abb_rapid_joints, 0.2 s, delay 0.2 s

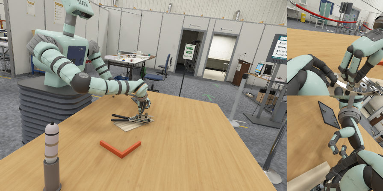R joints 70 32 -56 69 106 -68 -20, 580 -33 51, 0 -1 -100, 21 98 -1, 3, tips 12 32 104, 20 47 105, 6 47 105. L joints 38 12 -9 76 87 -67 30, 574 16 55, -22 -84 -50, -97 26 0, 5, tips 15 -27 90, 15 -52 92, 5 -36 62. Torso joints 205. Base. Camera 739 -945 449, -16 94 -30, 97 21 14
T_ROB_R: MoveAbsJ [69.6,32.2,-56.1,69.5,105.6,-68.1,-19.7], vmax, fine, tool0;
T_ROB_R: g_MoveTo 3.2;
T_ROB_R: Set_thumb [12.3,31.7,104.3];
T_ROB_R: Set_index [20.1,47.5,105.3];
T_ROB_R: Set_middle [5.6,47.4,104.9];
T_ROB_L: MoveAbsJ [38.2,11.6,-9.0,75.8,87.2,-66.7,30.2], vmax, fine, tool0;
T_ROB_L: g_MoveTo 4.7;
T_ROB_L: Set_thumb [14.7,-27.0,90.2];
T_ROB_L: Set_index [15.0,-52.1,91.7];
T_ROB_L: Set_middle [5.3,-36.5,62.4];
Set_torso [205.5];
Set_base [0.0,0.0,0.0];

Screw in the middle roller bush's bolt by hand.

T_ROB_R: MoveAbsJ [68.7,36.2,-63.0,87.5,66.0,-64.9,50.3], vmax, fine, tool0;
T_ROB_R: g_MoveTo 0.3;
T_ROB_R: Set_thumb [13.2,36.1,103.4];
T_ROB_R: Set_index [20.1,46.5,104.5];
T_ROB_R: Set_middle [5.6,46.6,104.4];
T_ROB_L: MoveAbsJ [38.3,11.6,-9.0,75.7,87.2,-66.7,30.2], vmax, fine, tool0;
T_ROB_L: g_MoveTo 4.2;
T_ROB_L: Set_thumb [14.9,-27.5,90.3];
T_ROB_L: Set_index [15.0,-52.2,91.7];
T_ROB_L: Set_middle [5.3,-36.6,62.0];
Set_base [-0.1,-0.1,0.0];
